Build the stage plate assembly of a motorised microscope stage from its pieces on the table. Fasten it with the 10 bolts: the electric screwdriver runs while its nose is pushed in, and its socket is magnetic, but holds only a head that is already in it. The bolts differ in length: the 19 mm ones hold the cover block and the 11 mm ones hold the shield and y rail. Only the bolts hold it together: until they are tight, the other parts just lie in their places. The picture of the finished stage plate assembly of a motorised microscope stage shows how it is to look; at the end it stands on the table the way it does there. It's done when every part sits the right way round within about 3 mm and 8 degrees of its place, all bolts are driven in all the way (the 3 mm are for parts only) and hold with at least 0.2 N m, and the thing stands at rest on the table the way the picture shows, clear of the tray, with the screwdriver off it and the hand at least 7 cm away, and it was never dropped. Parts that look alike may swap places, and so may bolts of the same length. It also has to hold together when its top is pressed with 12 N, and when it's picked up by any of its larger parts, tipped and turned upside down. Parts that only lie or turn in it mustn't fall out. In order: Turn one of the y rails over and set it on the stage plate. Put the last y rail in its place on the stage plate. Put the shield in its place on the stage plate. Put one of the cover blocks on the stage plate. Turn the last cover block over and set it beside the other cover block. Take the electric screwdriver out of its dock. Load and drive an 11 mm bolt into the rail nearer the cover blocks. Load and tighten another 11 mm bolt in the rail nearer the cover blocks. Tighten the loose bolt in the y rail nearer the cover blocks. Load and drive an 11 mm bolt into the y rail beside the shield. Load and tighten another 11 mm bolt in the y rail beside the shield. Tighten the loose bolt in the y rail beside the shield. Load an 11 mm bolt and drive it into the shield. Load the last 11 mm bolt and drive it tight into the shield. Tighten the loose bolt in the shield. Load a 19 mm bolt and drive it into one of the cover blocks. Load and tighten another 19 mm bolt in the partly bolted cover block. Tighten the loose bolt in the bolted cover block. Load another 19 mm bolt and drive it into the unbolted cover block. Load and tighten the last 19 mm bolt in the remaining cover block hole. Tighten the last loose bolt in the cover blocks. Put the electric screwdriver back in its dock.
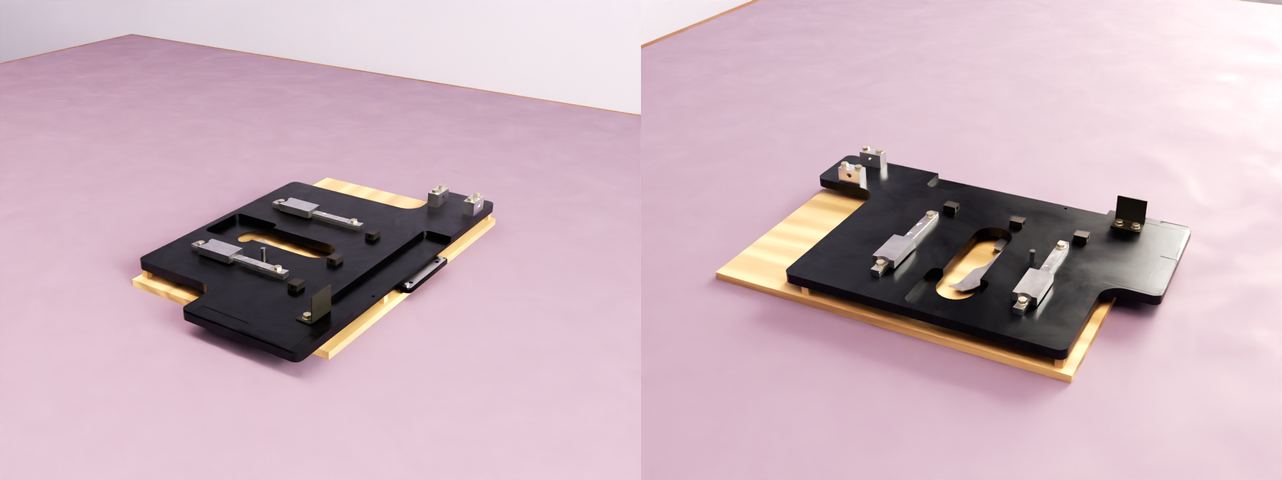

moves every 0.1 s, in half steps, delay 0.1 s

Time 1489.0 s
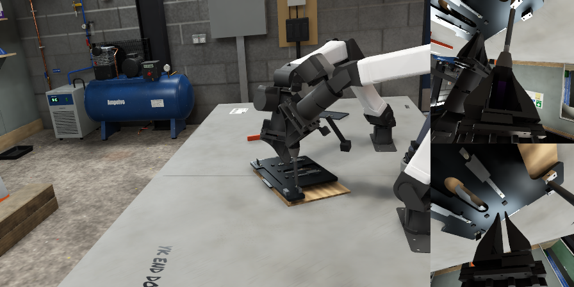C519 R542621539478597486478481404011 L542595517440561552439507421030

hold
hold
hold
hold
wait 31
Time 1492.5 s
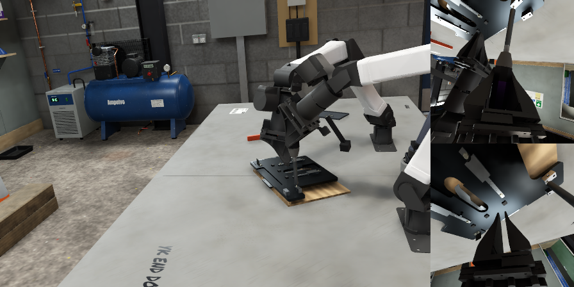C519 R542621539478597486478481404011 L542595517440561552439507421030

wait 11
L486480510506500507500
L497492503503502503500
L504500499502502501500
L506500498
hold
hold
L506504498500502500500
L507512496498500499500
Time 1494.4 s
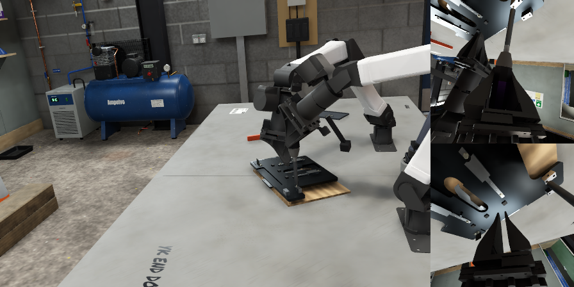C519 R542621539478597486478481404011 L542595517440561552439507421030

L514528490493500492500
L529554479485500484500
L541576469478500475500
L549594460474500468500
L553602455471500467500
L553602455
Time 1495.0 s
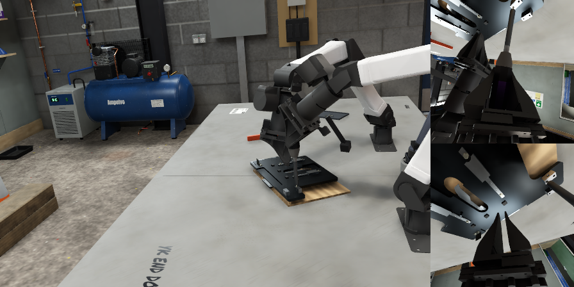C519 R542621539478597486478481404011 L542596517440561552439507421030

hold
L551596455
hold
hold
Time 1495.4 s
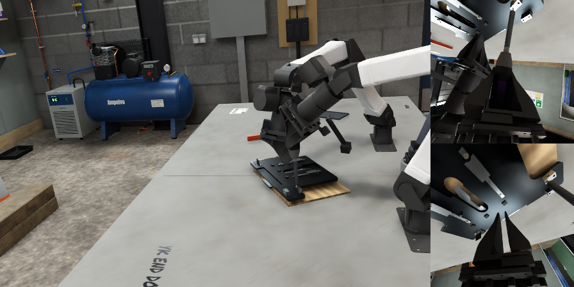C519 R542621539478597486478481404011 L542596516440561552439507421030

L540578465477500471500
L520542482487500483500
L503508497496500495500
L490480509506500505500
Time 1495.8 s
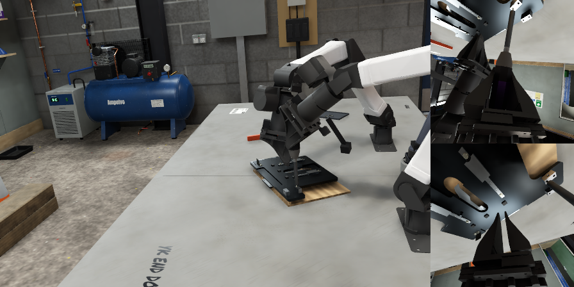C519 R542621539478597486478481404011 L542596516440561552439507421030

L486464515509500510500
L486464515510500512500
hold
L485468513
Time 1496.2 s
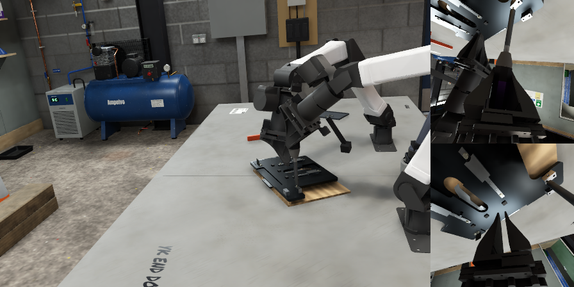C519 R542621539478597486478481404011 L542595517440560552439507421030

hold
hold
hold
hold
hold
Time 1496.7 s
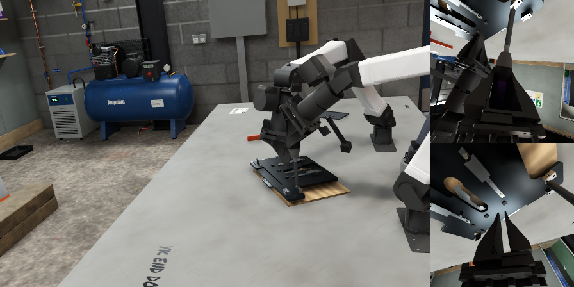C519 R542621539478597486478481404011 L542595517439560552439507421030

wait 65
R490510495501504502500
hold
hold
hold
hold
hold
hold
hold
hold
hold
hold
hold
hold
hold
hold
hold
hold
R494500502501502502500 L483468513
R504476522498498501500 L483466513510500512500
R512450547 L483464513
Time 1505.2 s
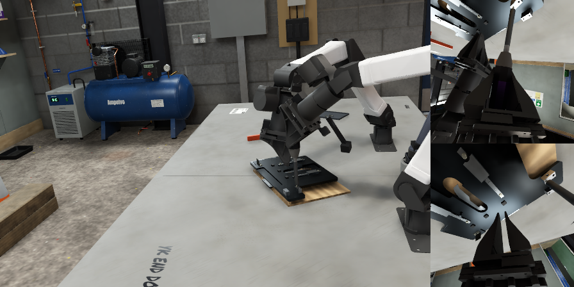C519 R542621539478596486478481404011 L542595517439560552439507421030

R516430573498500499500
R508414604498506501505 L484456515
R481410631500516506500 L484436517512502511500
R458432646504522507497 L484416517
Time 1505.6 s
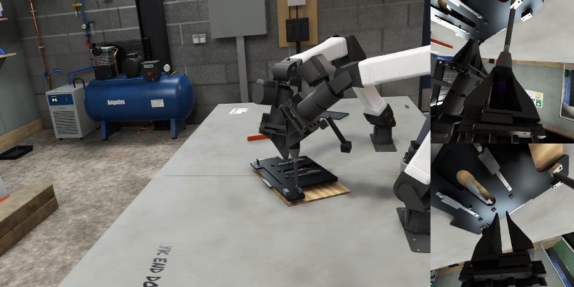C519 R541616547478596486476481405016 L542595517439560552439507421030

R452482654508526498500 L484402517
R455522656512528490500 L484394517
R456534658511530486500 L488410514
R457536655509530489500 L492436509507502508500
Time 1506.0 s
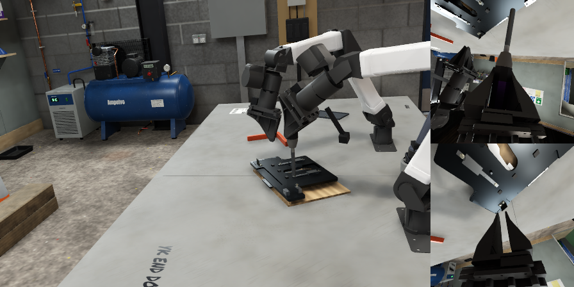C519 R533610568474596491462481409013 L541587518438557553439507421030

R461534654509530489500
R465526655507530489500
R471514655507530494500
R480508656507532494500
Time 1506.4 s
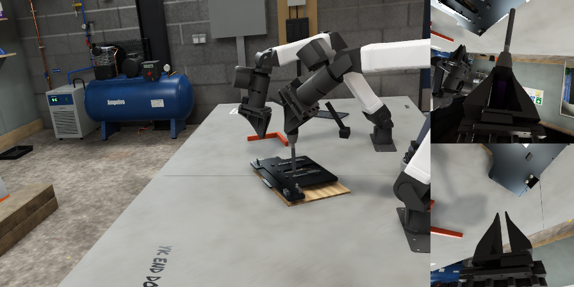C519 R527614590477597497447485417013 L541585517439559553439507421030

R490510662507532494500
R502516665506532492500
R511522668505530490500
R519526668505530490500
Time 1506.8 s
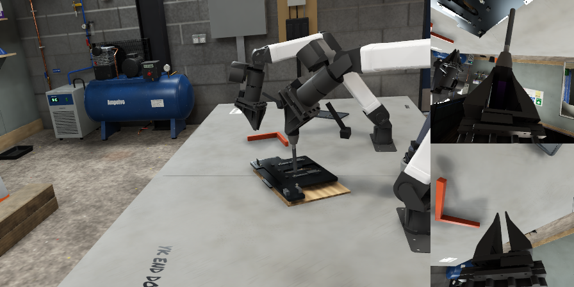C519 R525614612477597503433486427013 L542586517439559552439507421030

R529526665505530490500
R535522659505530490500
R542518652503530491500
R549514648503530491500
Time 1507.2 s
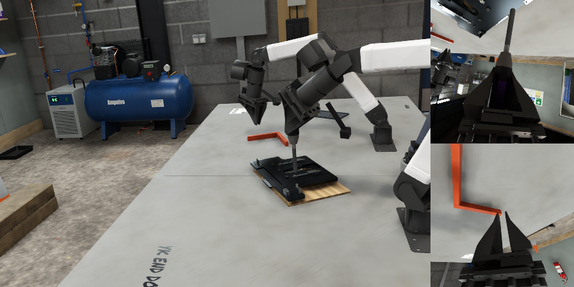C519 R528616636480598508421489440013 L542586517439559552439507421030

R557512648502530491500
R565512647502530491500
R575514645501530489500
R582516640501530489500
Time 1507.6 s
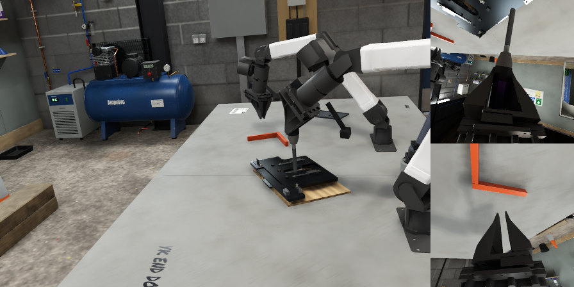C519 R535616657483598512412490453013 L542586517439559552439507421030

R588518632501530489500
R595518628501530489500
R603518626501530489500
R607520626499530490500
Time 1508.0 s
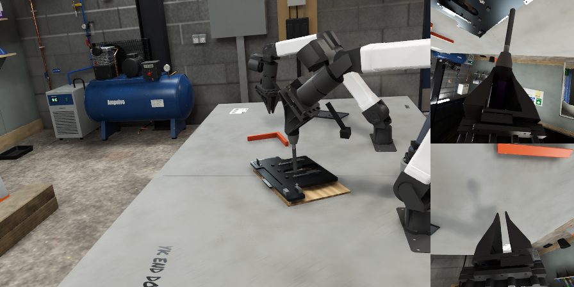C519 R547617676487598515405492469013 L542586517439559552439507421030

R613520627499530490500
R619520623497530490500
R625516617497530490500
R632514606497530489500
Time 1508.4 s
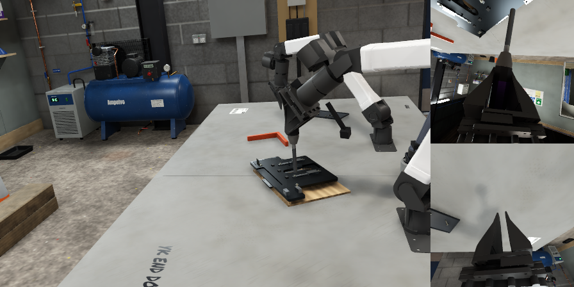C519 R562618694491598517401494485013 L542586517439559552439507421030

R637514593497528489500
R641516579495528489500
R643520566495528489500
R640526556493528490500
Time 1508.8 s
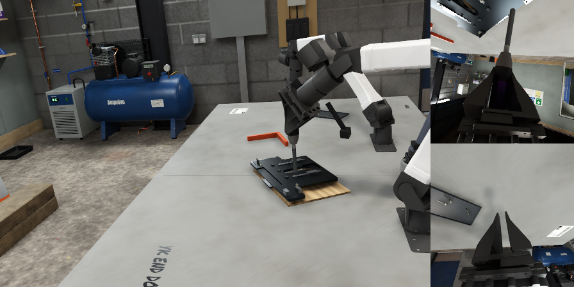C519 R581618708496598518400496502013 L542586517439559552439507421030

R632538550493526490500
R617554542491522490500
R592572529491516492500
R566572520494510493500
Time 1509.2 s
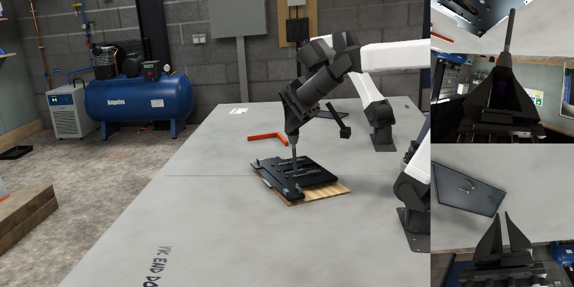C519 R599620716501599517401498517013 L542586517439559552439507421030

R538552514503504497500
R517528514508500500500
R503514516511498503500
R497502518
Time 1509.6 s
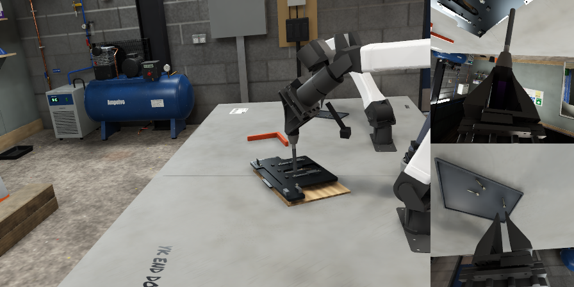C519 R605628717503599514402500521013 L542586517439559552439507421030

hold
hold
hold
R498482507
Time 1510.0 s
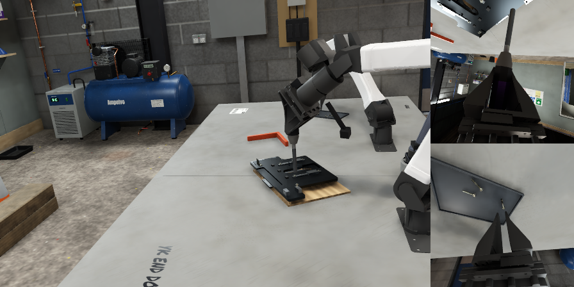C519 R605629718502599516402499521013 L542586517439559552439507421030

hold
hold
hold
hold
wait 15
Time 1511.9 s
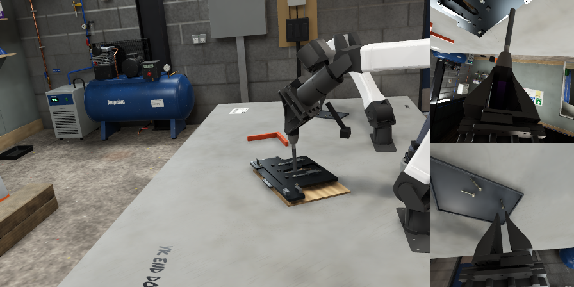C519 R605630718502599516402499521013 L541585517439559553439507421030

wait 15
R495486504507498502500
R485496498504500505500
R479514494500500506500
R481534491495500504500
R483544491495500504500
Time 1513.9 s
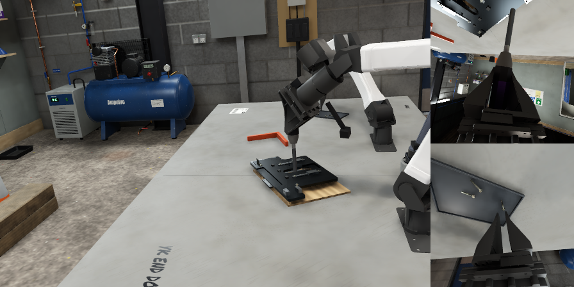C519 R604631718502599516402499520013 L541585517439559553439507421030

R483544493494500502500
R488542493
R493540496
R495538497
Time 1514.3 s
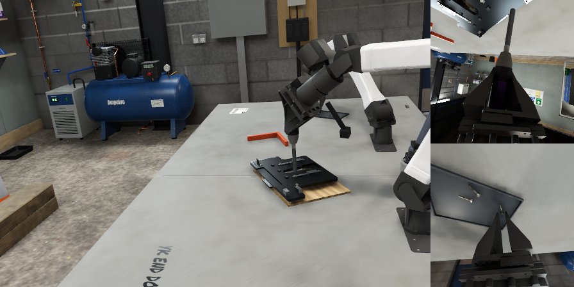C519 R603633717501599515402498520013 L541585517439559553439507421030

hold
hold
hold
hold
